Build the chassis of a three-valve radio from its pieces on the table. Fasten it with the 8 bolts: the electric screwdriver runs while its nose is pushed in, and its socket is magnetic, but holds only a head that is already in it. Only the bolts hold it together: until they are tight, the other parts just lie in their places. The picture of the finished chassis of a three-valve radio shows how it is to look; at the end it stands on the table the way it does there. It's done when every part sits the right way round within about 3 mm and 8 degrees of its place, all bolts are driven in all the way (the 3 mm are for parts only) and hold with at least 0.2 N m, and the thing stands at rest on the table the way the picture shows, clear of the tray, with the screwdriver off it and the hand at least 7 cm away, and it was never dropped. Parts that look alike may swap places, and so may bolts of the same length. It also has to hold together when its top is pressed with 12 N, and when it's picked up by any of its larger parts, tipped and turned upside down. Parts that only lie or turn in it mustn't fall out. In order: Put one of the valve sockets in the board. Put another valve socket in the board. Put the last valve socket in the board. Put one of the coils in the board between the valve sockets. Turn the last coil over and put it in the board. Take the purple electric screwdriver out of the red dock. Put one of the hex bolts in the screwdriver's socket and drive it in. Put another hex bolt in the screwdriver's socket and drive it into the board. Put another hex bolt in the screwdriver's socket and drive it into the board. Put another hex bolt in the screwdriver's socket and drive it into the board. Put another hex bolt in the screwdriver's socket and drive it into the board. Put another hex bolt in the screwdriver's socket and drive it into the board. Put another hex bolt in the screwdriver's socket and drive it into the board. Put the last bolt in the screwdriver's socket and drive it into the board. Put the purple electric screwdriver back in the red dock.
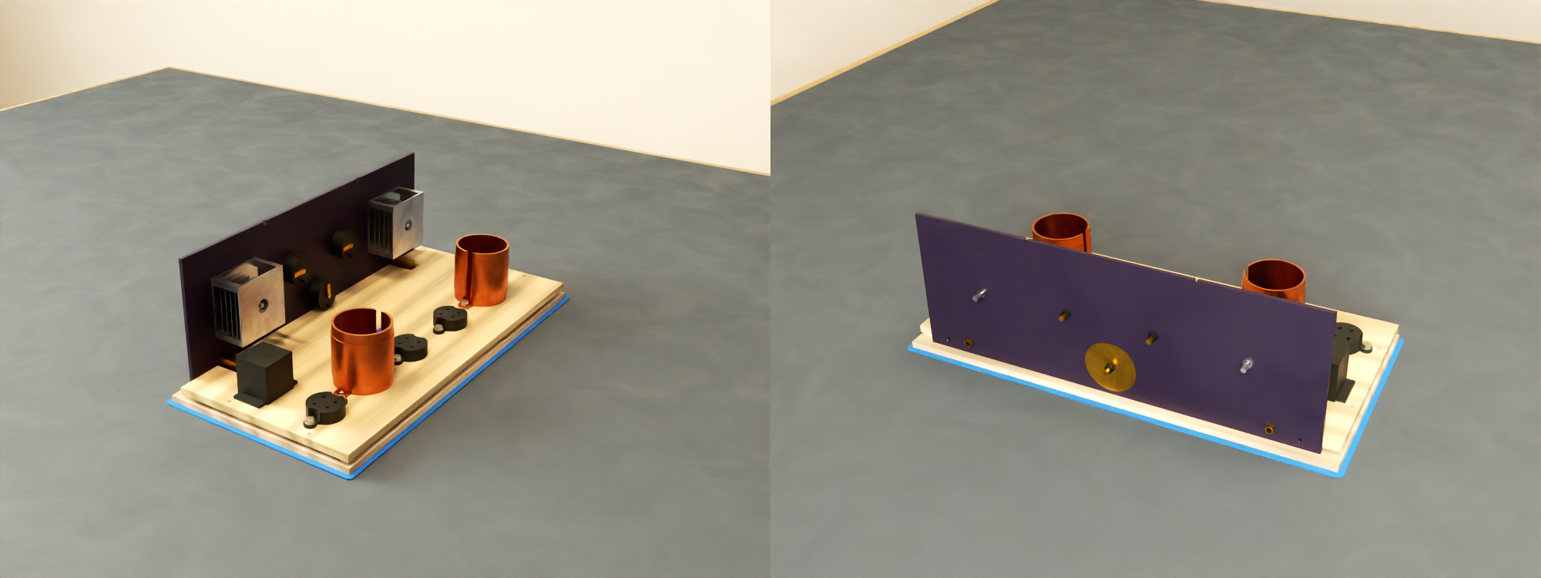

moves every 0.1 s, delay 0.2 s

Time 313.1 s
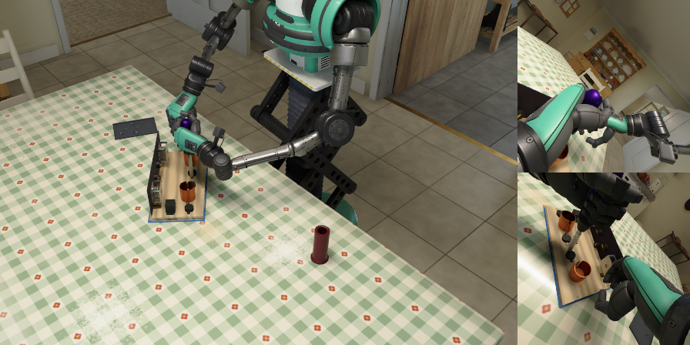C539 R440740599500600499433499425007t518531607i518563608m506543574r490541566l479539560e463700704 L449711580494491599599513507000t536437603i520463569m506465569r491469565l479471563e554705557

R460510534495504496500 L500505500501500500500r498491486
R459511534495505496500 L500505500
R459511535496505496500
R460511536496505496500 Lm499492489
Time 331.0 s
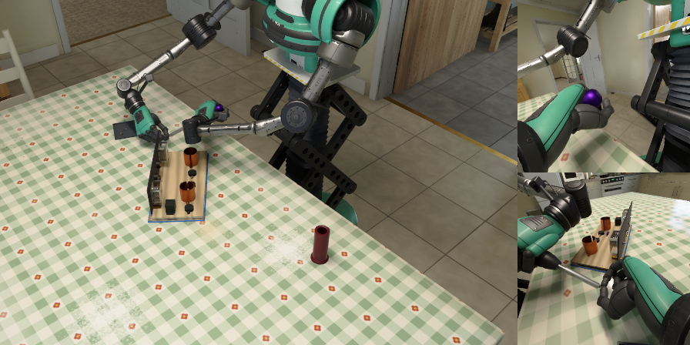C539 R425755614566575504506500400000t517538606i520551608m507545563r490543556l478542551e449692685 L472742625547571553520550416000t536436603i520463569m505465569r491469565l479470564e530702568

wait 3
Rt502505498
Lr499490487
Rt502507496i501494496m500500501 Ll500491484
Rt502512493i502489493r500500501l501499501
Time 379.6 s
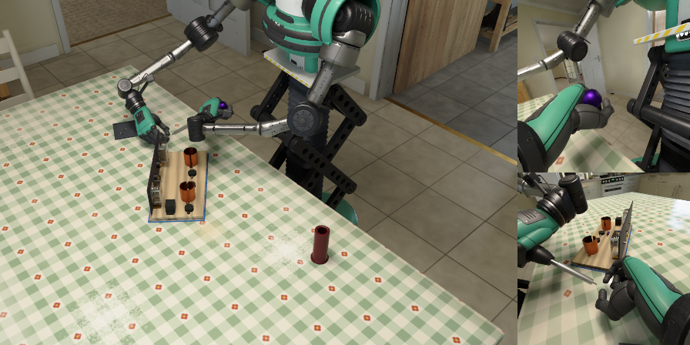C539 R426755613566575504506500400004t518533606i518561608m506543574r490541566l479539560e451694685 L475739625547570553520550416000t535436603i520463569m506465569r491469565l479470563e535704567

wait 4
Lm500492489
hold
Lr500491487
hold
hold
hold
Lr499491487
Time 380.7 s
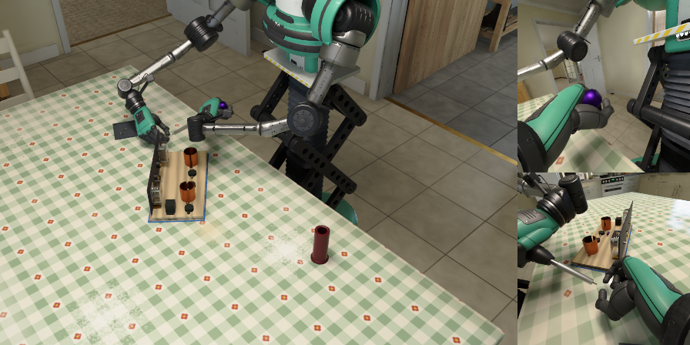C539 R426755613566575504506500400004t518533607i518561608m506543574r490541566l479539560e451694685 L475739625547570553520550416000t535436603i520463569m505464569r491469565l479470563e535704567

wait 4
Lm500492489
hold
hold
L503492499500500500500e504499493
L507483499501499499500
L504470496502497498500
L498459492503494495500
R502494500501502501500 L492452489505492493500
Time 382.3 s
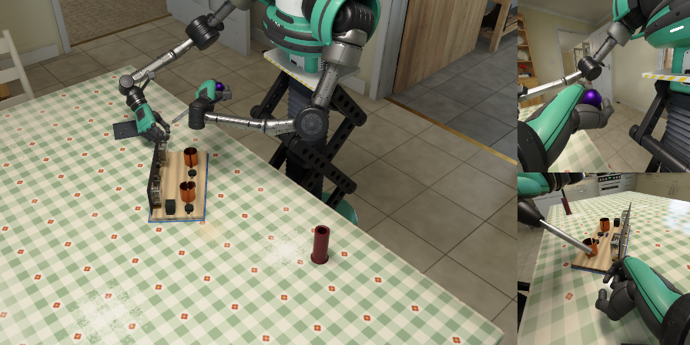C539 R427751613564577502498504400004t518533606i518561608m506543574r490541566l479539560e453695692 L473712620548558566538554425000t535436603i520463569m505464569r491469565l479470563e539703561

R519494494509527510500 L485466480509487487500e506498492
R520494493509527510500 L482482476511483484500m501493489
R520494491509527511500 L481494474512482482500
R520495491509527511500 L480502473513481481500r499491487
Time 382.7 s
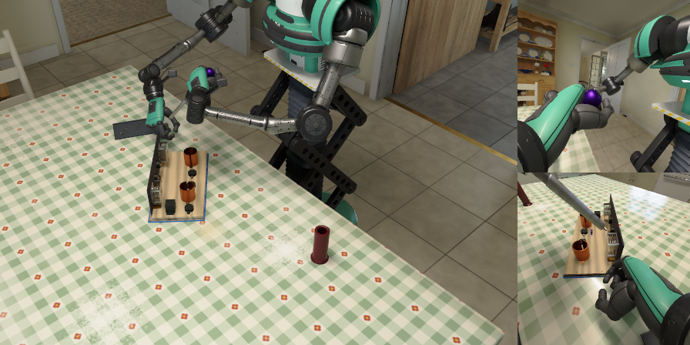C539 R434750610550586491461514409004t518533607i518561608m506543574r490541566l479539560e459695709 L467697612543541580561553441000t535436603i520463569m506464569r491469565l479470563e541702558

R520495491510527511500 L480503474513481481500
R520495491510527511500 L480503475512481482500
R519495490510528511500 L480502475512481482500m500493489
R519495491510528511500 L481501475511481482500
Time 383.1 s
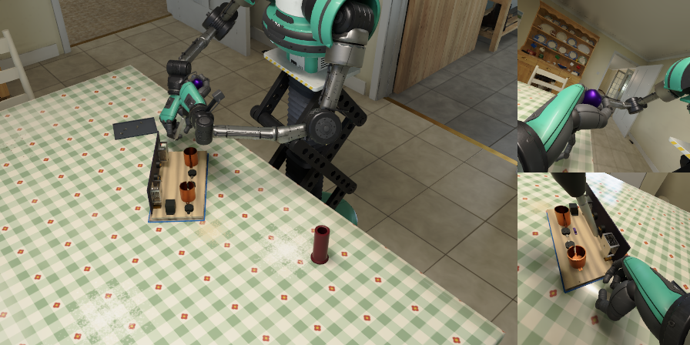C539 R441748606531594488427515433004t518533607i518561608m506543574r490541566l479539560e466699712 L458697602527514595586541470000t535436603i520463569m506464569r491469565l479470563e548705559

R518496491511528511500 L483499476511482483500
R518496491511527511500 L485503480510484485500e515502500
R518496490510526511500 L487510485508487487500m499492489
R515497492509522509500 L492517492505491492500
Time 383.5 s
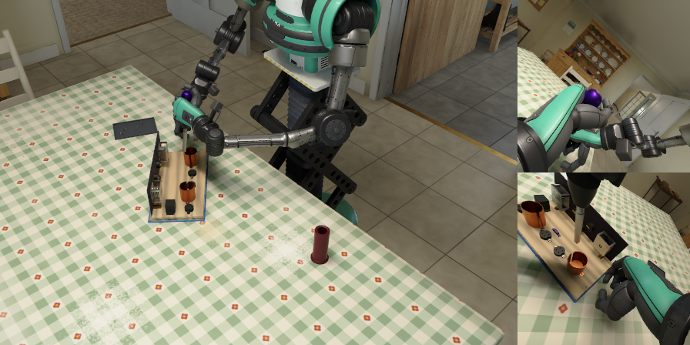C539 R448746603511599492405508469004t518533607i518561608m506543574r490541566l479539560e476708700 L449697592502493600598520499000t535436603i520463569m506465569r491469565l479470563e554707560

R511498495507516506500 L496521498
R506499497505509504500 L499520502500499499500r500491487
L499515503i502491487
L500508502
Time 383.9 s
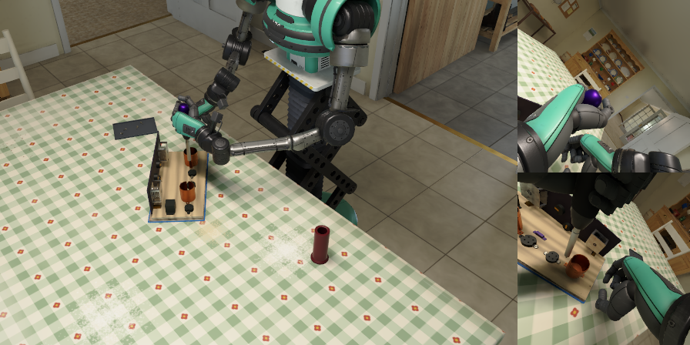C539 R452745601500600499400500493004t518533607i518561608m506543574r490541566l479539560e482712688 L447705589494488599599513508000t535436603i520463569m505464569r491469565l478470563e555708562

L500503501
L501500500498500500500
Lr499490489
hold
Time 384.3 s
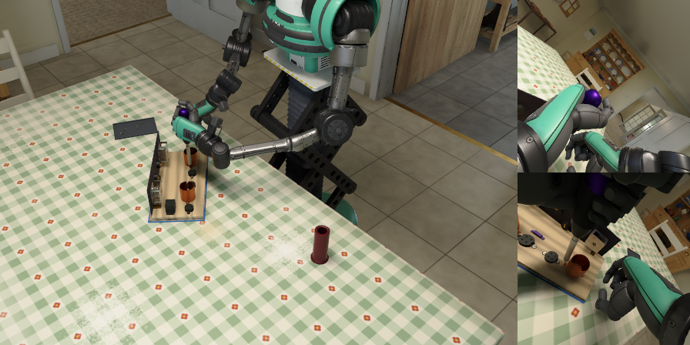C539 R452745601499600500400499493004t518533607i518561608m506543574r490541566l479539560e482712687 L447707590494488599599513508000t535436603i520463569m505464569r491469564l478470563e555708563

L500499501
hold
Lm500493489
hold
Li501491487r498490490
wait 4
L500499500
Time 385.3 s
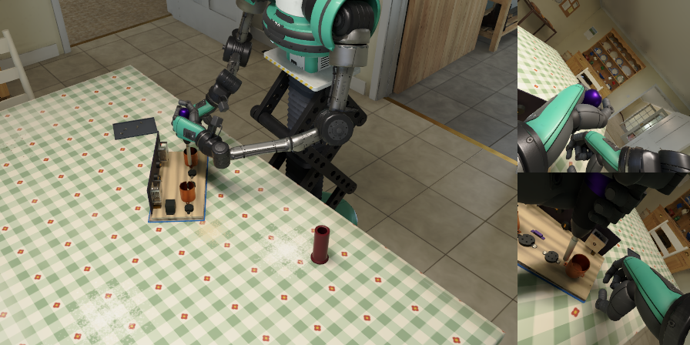C539 R452745601499600500400499493004t518533607i518561608m506543574r490541566l479539560e482712687 L447707590494489599599513508000t535436603i520463569m505464569r491468565l478470563e555708563

hold
Lr499490488
hold
hold
Lr500491488
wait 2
Ll500491485
L500500501
L501501503
L501502505r499491488
L501502503m500492489
L500502501
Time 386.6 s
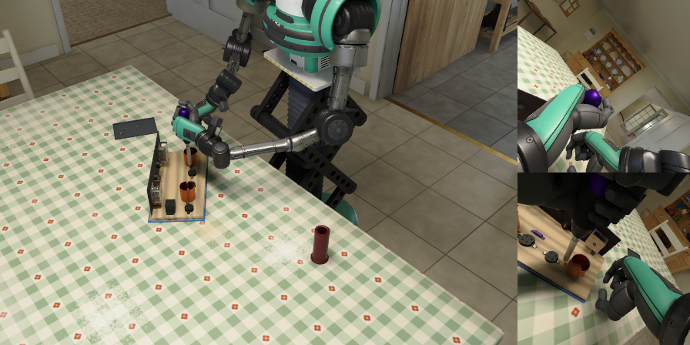C539 R452745601499600500400499493004t518533607i518561608m506543574r490541566l479539560e482712687 L447708591494489599599513508000t535436603i520463569m505464569r491468565l478470563e555708563

L500502500
L500502500
L501502500
L500502500r499491487
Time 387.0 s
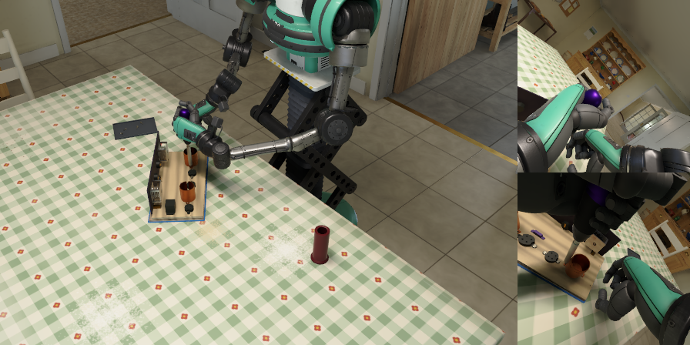C539 R452745601499600500400499493004t518533607i518561608m506543574r490541566l479539560e482712687 L447709591494489599599513508000t535436603i520463569m506464569r491468565l478470563e555709564

L500499500
hold
hold
hold
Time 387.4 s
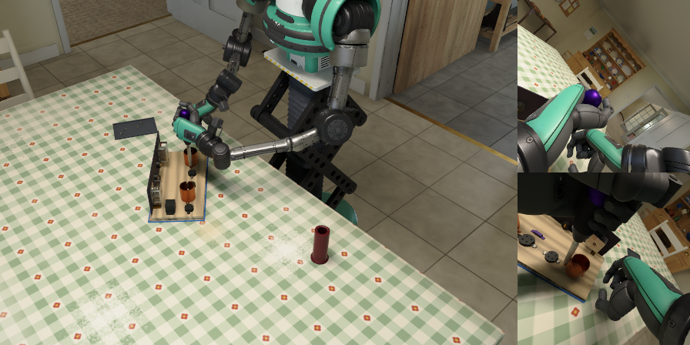C539 R452745601499600500400499493004t518533607i518561608m506543574r490541566l479539560e482712687 L447709591494489599599513508000t535436603i520463569m506464569r491469565l478470563e555709564

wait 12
L500500501
L500501501500500500500
L501501501
hold
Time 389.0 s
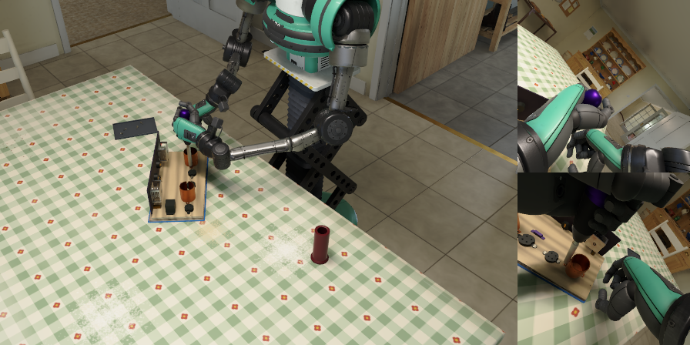C539 R452745601499600500400499493004t518533607i518561608m506543574r490541566l479539560e482712687 L447709591494489599599513508000t535436603i520463569m506464569r491469565l479470563e555709564

L501501502l500490486
L501501503
L501502502
L501503501
hold
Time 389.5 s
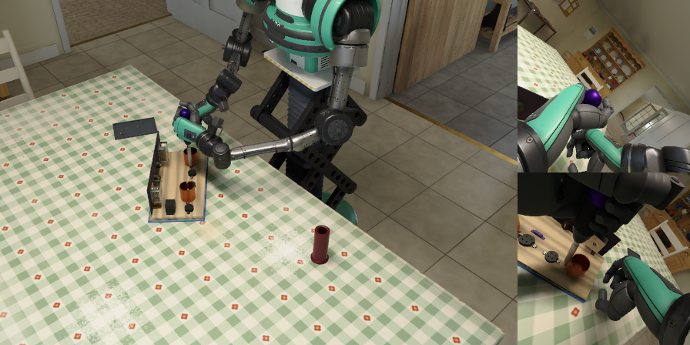C539 R452745601499600500400499493004t518533607i518561608m506543574r490541566l479539560e482712687 L447710592494489599599513507000t535436603i520463569m506464569r491469565l479470563e555709564

Lm500492490
hold
hold
hold
hold
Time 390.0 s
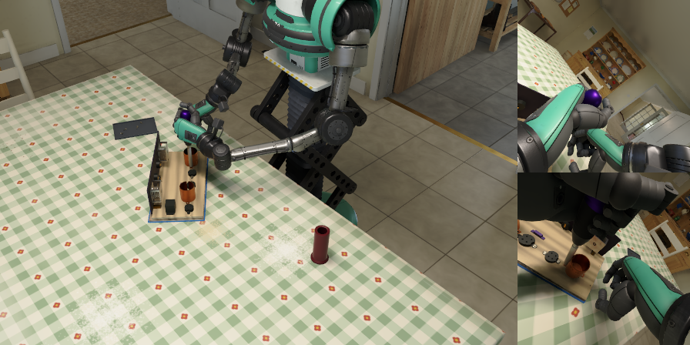C539 R452745601499600500400499493004t518533607i518561608m506543574r490541566l479539560e482712687 L447710592494489599599513507000t535436603i520463569m506464569r491469565l479470563e555709564

hold
hold
hold
Lm500493489
hold
hold
hold
Lr499490489
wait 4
Lm499493489r498490490
hold
hold
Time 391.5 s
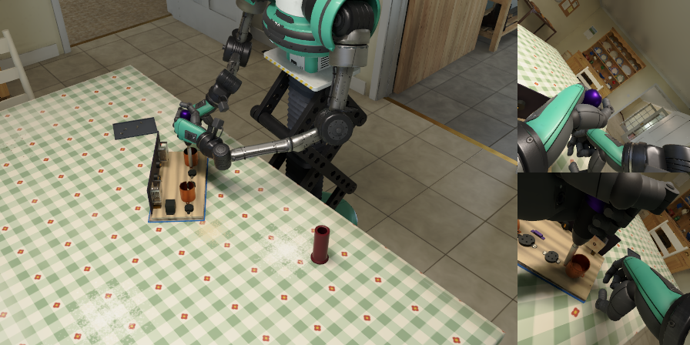C539 R452745601499600500400499493004t518533607i518561608m506543574r490541566l479539560e482712687 L447710592494489599599513507000t535436603i520463569m506464569r491469564l479470563e555709564

Lr499490490
hold
hold
Lm500493488
hold
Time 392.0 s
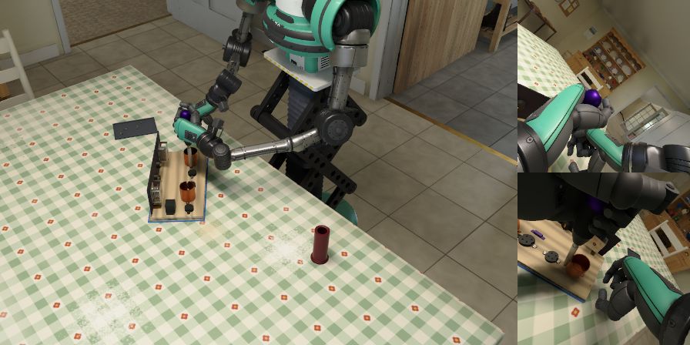C539 R452745601499600500400499493004t518533607i518561608m506543574r490541566l479539560e482712687 L447710592494489599599513507000t535436603i520463569m505464569r491468565l478470563e555709564

Ll499491485
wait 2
Lm500493489r499491488
hold
Lr500491488
hold
Ll500490485
R499500501t500497500i500502499
R493500504499497500500t500495500i499504499 L500501500
R484501509498494499500 L500502499
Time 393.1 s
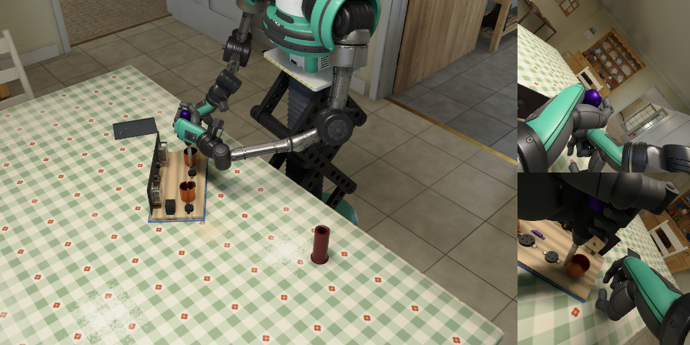C539 R452745601499600500400499493004t518533606i518561608m506543574r490541566l479539560e482712687 L447710592494489599599513507000t535436603i520463569m505464569r491468565l478470563e555709564

R472503515497490498500 L500503500l500490485
R462506520496487497500 L500504500501500499500m500493489
R456506522495484497500 L500505500502500499500
R454506523495483497500e476478540 L500505500
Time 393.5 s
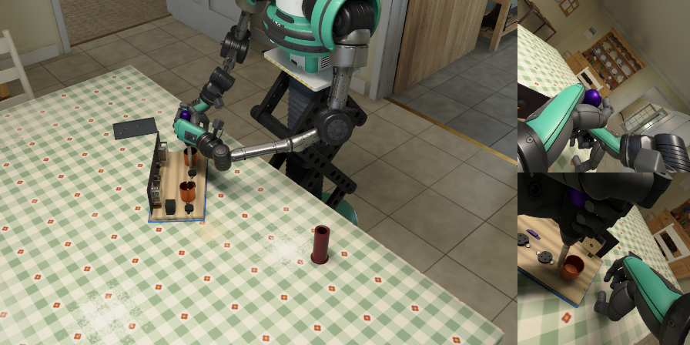C539 R442746606502600497402501480010t518529606i517565607m506543574r490541566l479539560e476709697 L447711592494489599599513507000t535436603i520463569m505464569r491468565l479470563e554709564

R454506523495483497500 Lr499491487
R454506523495484497500 L500504501
R454506523494484497500
R453506523494483498500
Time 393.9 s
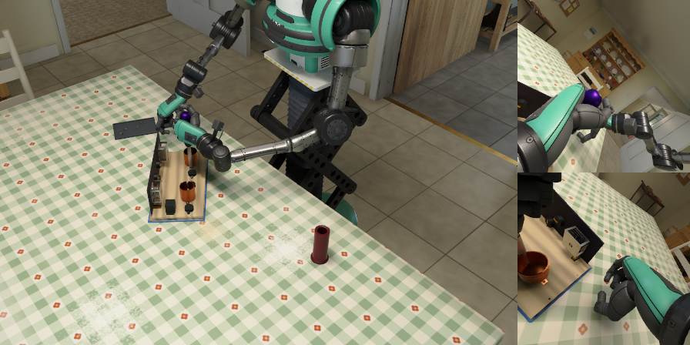C539 R423749615508599492410504457011t518529606i517565607m506543574r490541566l479539560e467699712 L447711592494489599599513507000t535436603i520463569m506464569r491469565l479470563e554709564

R452506523494483498500 Ll500490485
R453506523494484497500
R454505523495484497500 Lr498490489
R455505522495485497500
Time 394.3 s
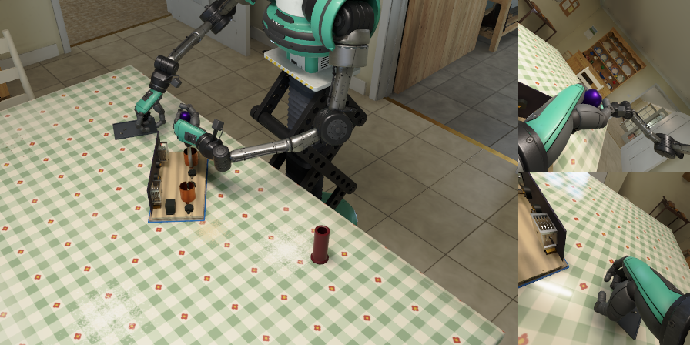C539 R404752624515598487423503436011t518529606i517565607m506543574r490541566l479539560e458689718 L447711592494489599599513507000t535436603i520463569m506464569r491469564l479470563e554709564

R459505520495486498500 L501504500
R464504518496488498500
R471504514497489499500
R476504511497491499500 Lr499490490
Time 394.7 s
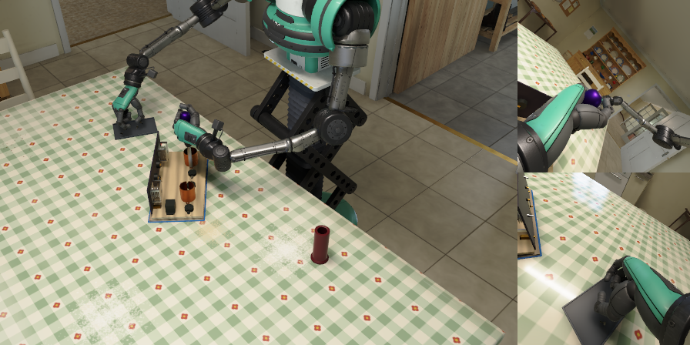C539 R389754631521597485436502423011t518529606i517565607m506543574r490541566l479539560e451686713 L447712592494489599599513508000t535436603i520463569m506464569r491469564l479470563e554709565

R485508507498494499500 L500504500
R493511504
R498509501
R499503500500500501500
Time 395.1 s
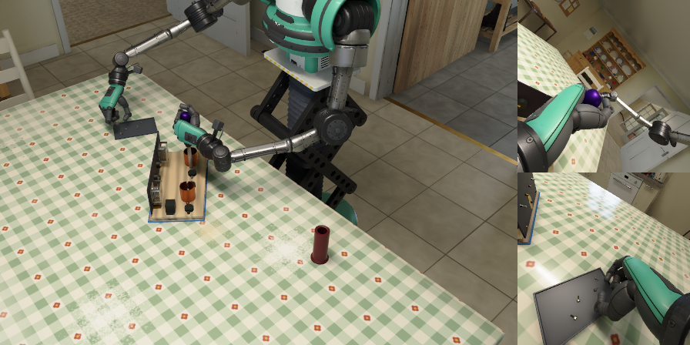C539 R381757635525595484445500416011t518529606i517565607m506543574r490541566l479539560e448687704 L447712592494489599599513507000t535436603i520463569m506464569r491469564l479470563e554709565

Ll500491485
hold
hold
L500504500
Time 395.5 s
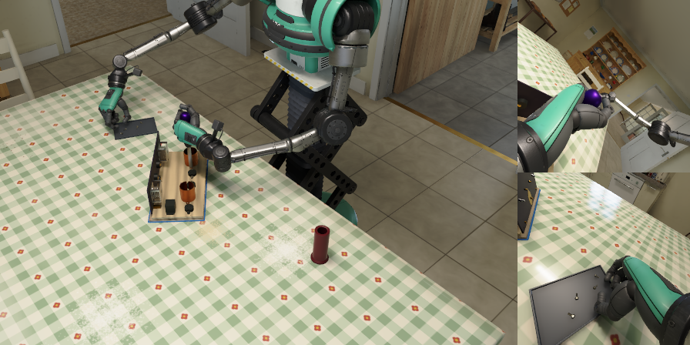C539 R380758635524596484446500416011t518529606i517565607m506543574r490541566l479539560e449687704 L447712592494489599599513507000t535436603i520463569m506464569r491469564l479470563e554709565

hold
Lr499490490
hold
hold
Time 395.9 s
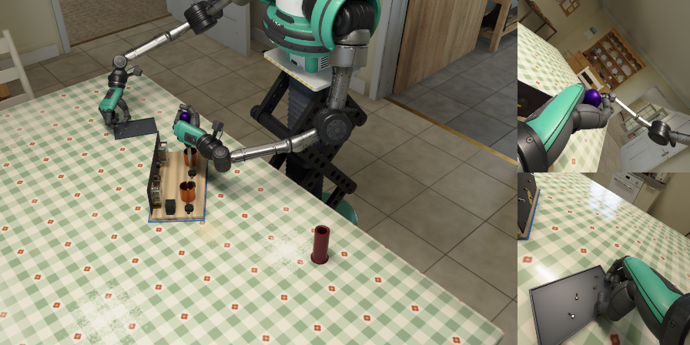C539 R380758635524596484446500416011t518529606i517565607m506543574r490541566l479539560e449687704 L447712592494489599599513508000t535436603i520463569m506464569r491469564l479470563e554709565

hold
L501504500
Lr499489491
hold
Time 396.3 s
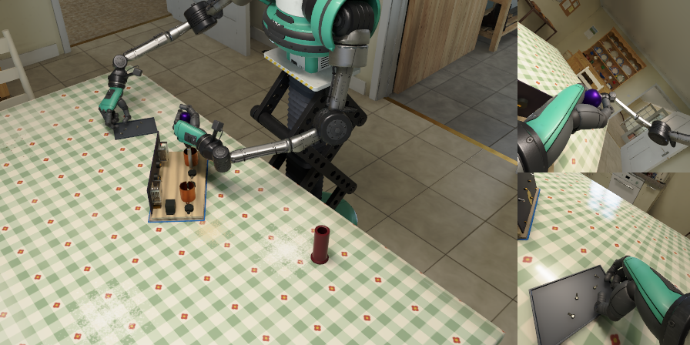C539 R380758635524596484445500416011t518529606i517565607m506543574r490541566l479539560e449687704 L447712592494489599599513508000t535436603i520463569m506464569r491469564l479470563e554709565

Li501492486m500493489
hold
hold
L500503500r498491489
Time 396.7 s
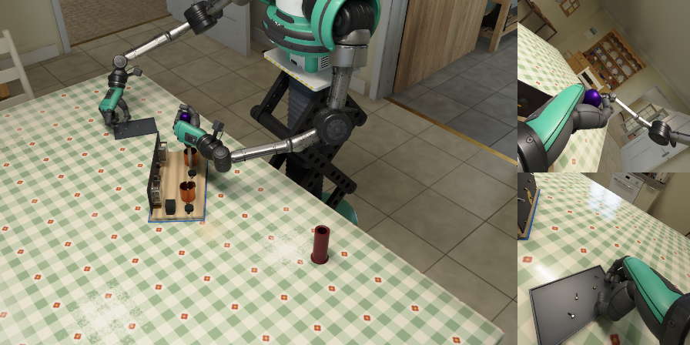C539 R380758635524596484445500416011t518529606i517565607m506543574r490541566l479539560e449687704 L447712592494489599599513508000t535436603i520463569m506464569r491468566l479470563e554709565

L500500500501500500500
L500497500500500500500r499491488
Lr499491488
L500499500
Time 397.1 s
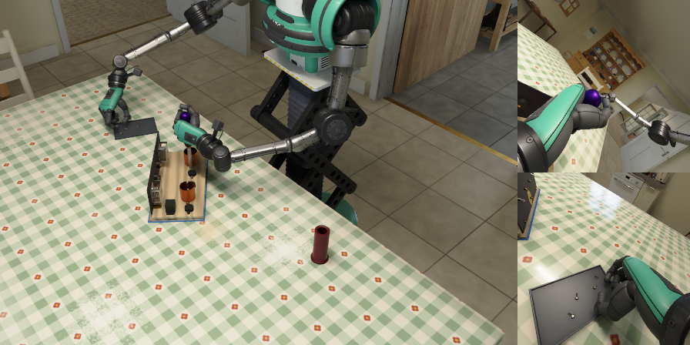C539 R380758635524596484445500416011t518529606i517565607m506543574r490541566l479539560e449687704 L447711592494489599599513508000t535436603i520463569m506464569r491468566l479470563e554709564

L501499500500500500500
hold
hold
Lr499491488
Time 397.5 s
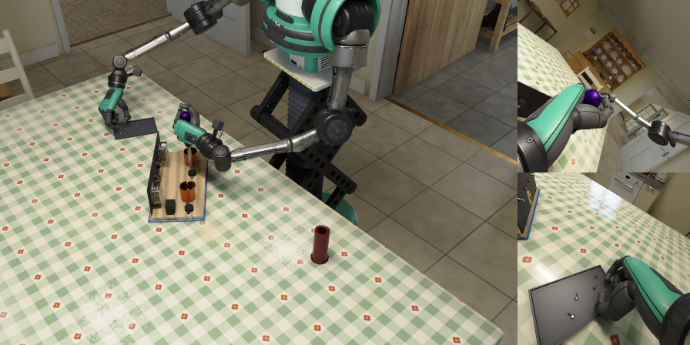C539 R380758635524596484445500416011t518529606i517565607m506543574r490541566l479539560e449687704 L447711592494489599599513508000t535436603i520463569m506464569r491468565l479470563e555709565

hold
Lm500493488
hold
Lr499491487
L500499500500500499500
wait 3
Lm499493489r499490489
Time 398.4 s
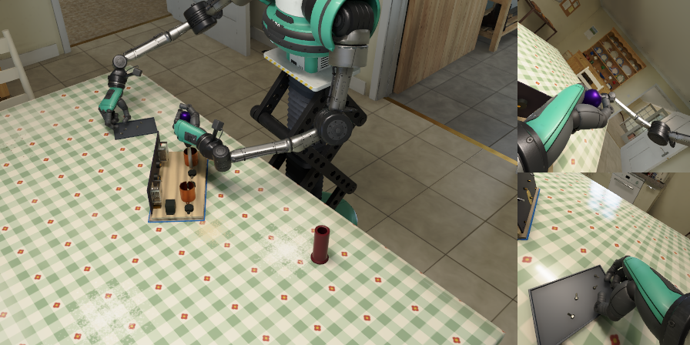C539 R380758635524596484445500416011t518529606i517565607m506543574r490541566l479539560e449687704 L447711592494489599599512508000t535436603i520463569m505464569r491469564l478470563e554709565

hold
Ll499491486
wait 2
Lr499490490
Lm500493489
Ll500491485
Rt500501500i500499500
R503501499t500502499i500498499
R507503497t500506498i501495498m500500498r500500498l500500498
R507505496t501509497i502492497m500500497r500500497 Ll501491485
R505505497t500499501i500500501m500500501r500500501l500500501
R503504499i499503502r500500502l500500501
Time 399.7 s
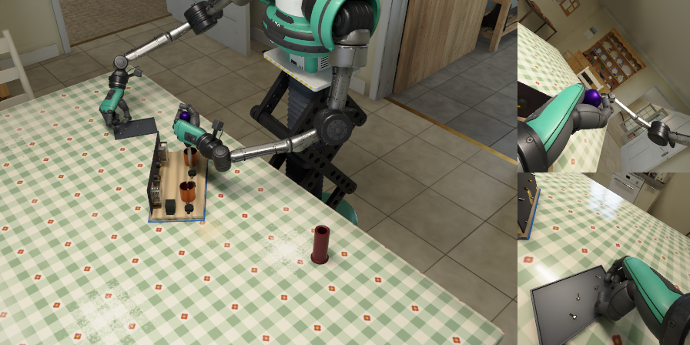C539 R382759635524596484445500416005t518532605i518562606m506543573r490541565l479539559e449688705 L447711592494489599599512508000t535436603i520463569m505464569r491469564l478470563e554709565

Lm501493489
hold
Lr499490490
hold
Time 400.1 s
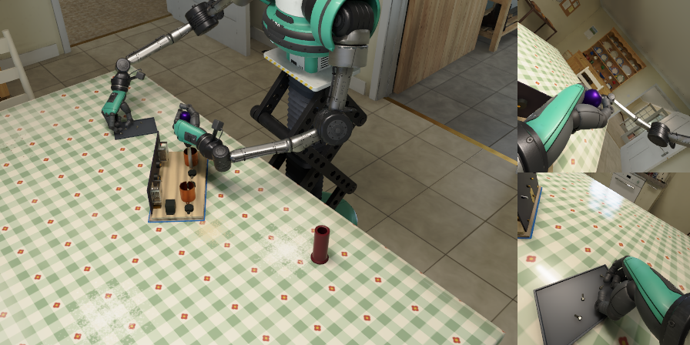C539 R383760634524596484445500416008t518530607i518564608m506543574r490541566l478539559e450689704 L447711592494489599599513507000t535436603i520463569m506464569r491469564l479470563e554709565

hold
R501501499 Lm500493489
R501503499
R500504500 Lr499489491
R500503500
R501499500
hold
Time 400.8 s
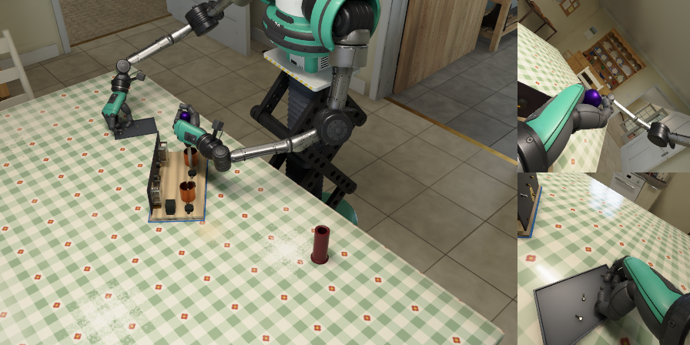C539 R383762634524596484445500416008t518530606i518564608m506543574r490541566l478539559e450689704 L447711592494489599599513507000t535436603i520463569m506464569r491468566l479470563e554709565

Lm499493489
Lr499491489
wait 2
Rt500503500i500497500 Lr499491488
Rt500505500i501495500
hold
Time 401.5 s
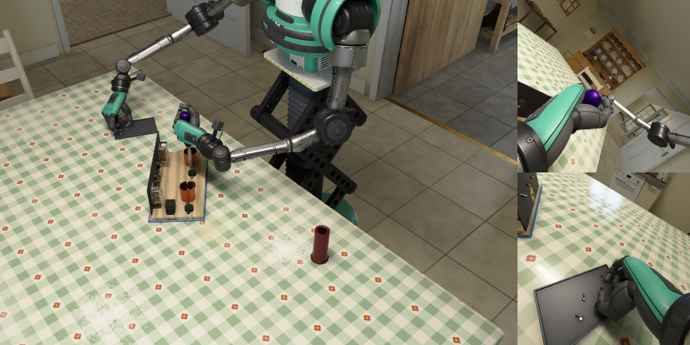C539 R383761634524596484445500416008t518530607i518563608m506543574r490541566l478539559e450689704 L447711592494489599599513507000t535436603i520463569m505464569r491468566l479470563e554709565

Rt500503500i501495500 Li502492486m500493489
R500500501i500495500
Rt500501500i500495500
Rt500502500i501495500
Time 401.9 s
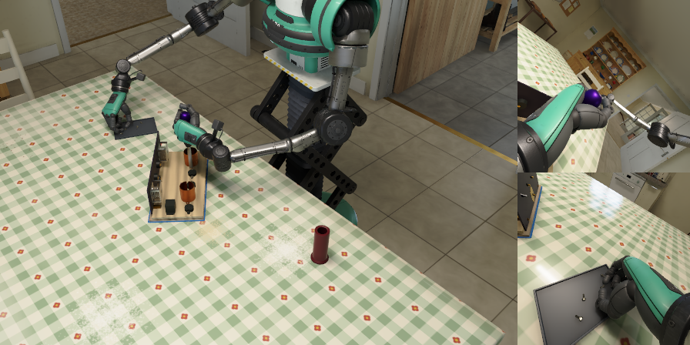C539 R383761634524596484445500416000t518535607i519557608m506543574r490541566l478539559e450689704 L447711592494489599599513508000t535436603i520463569m505464569r491468565l479470563e554709565

Rt500503500i501495500 Lr499491488
hold
R500500500t500503500
Rt500504500 Li501492486
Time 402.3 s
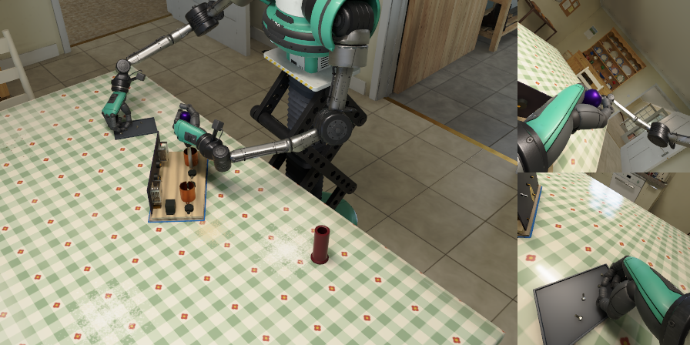C539 R383761634524596484445500416000t518538606i520552608m506543574r490541566l478539559e450689704 L447711592494489599599513508000t536436603i520463569m505464569r491468565l479470563e554709565

Lr499491487l500491485
Rt500501499i500497498m500501499r500500499
Rm500500497r500500497l500500498
hold
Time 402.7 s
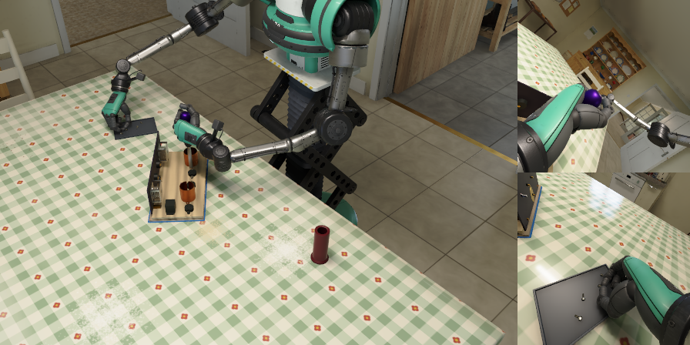C539 R383761634524596484445500416000t518539607i519552609m506543574r490541566l478539559e450689704 L447711592494489599599513508000t535436603i520463569m505464569r491469564l478470563e554709565

Rm500500497r500500497l501500497
Rm500500497r500500497 Lr499490489
Rr500501498l500501498
Rm500500498
Re508512491
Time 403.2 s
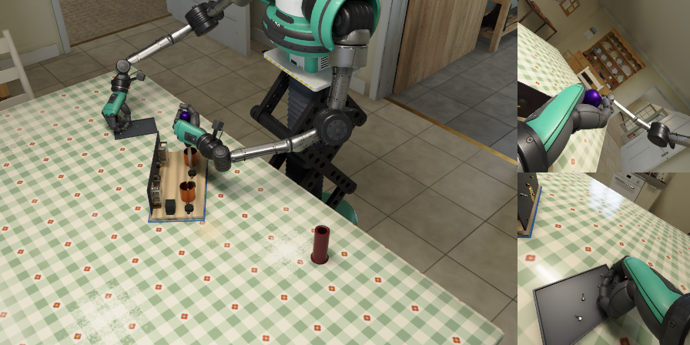C539 R383761634524596484445500416000t518538606i519551608m506543569r490541561l479540556e450689704 L447711592494489599599513507000t535436603i520463569m505464569r491469564l478470563e554709565

Rr500500499 Lr499490490
Rt500502499 Lm501493489
hold
hold
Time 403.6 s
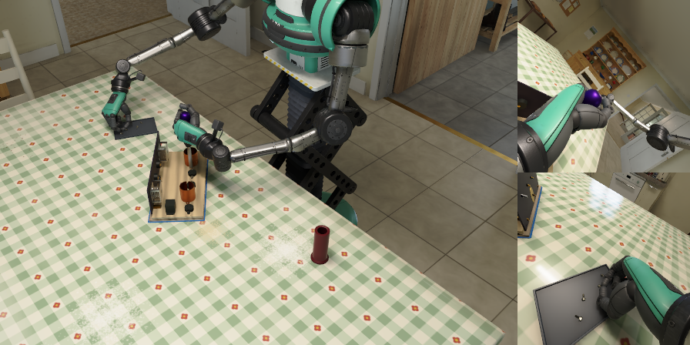C539 R383762634524596484446500416000t518538606i519551608m506544568r490541561l478540555e452692702 L447711592494488599599513507000t535436603i520463569m506464569r491469564l478470563e554709565

hold
hold
Lm500493489
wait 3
Lr499490490
Lm499493489
hold
Lr499489491
hold
hold
Li501491487
hold
